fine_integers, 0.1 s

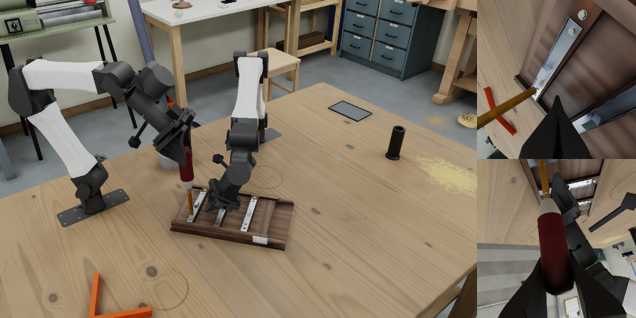R 289 -102 216, 54 47 -70, -65 76 0, 35. L 302 -58 39, -10 -58 -81, 43 71 -56, 0. Camera 1027 -464 782, -67 47 -58, 59 81 -2
28865,-10191,21611,-8264,22208,3461,3478,30245,-5805,3944,6957,28681,-9523,0

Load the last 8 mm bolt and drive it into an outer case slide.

28840,-10156,21514,-8281,22222,3450,2991,30241,-5818,3966,6963,28667,-9529,0
